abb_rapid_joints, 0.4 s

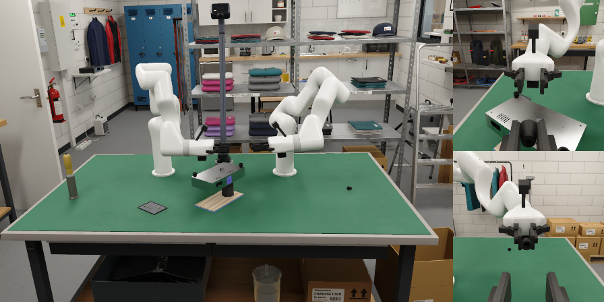R joints 47 4 -24 142 109 79 -148, 404 43 254, 0 100 0, 100 0 1, 34. L joints 66 -44 -80 152 52 59 -130, 398 193 255, 8 -99 -8, -100 -8 -1, 15. Camera 2058 201 797, -94 -8 -32, -8 100 -3
T_ROB_R: MoveAbsJ [46.8,3.8,-24.4,142.0,109.3,78.6,-147.6], vmax, fine, tool0;
T_ROB_R: g_MoveTo 33.6;
T_ROB_L: MoveAbsJ [65.7,-43.8,-79.9,152.0,51.6,58.8,-129.7], vmax, fine, tool0;
T_ROB_L: g_MoveTo 15.4;

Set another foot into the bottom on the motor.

T_ROB_R: MoveAbsJ [46.8,3.8,-24.4,142.0,109.3,78.7,-147.6], vmax, fine, tool0;
T_ROB_L: MoveAbsJ [82.5,-45.8,-84.6,150.1,59.3,53.5,-135.2], vmax, fine, tool0;
T_ROB_L: g_MoveTo 8.8;
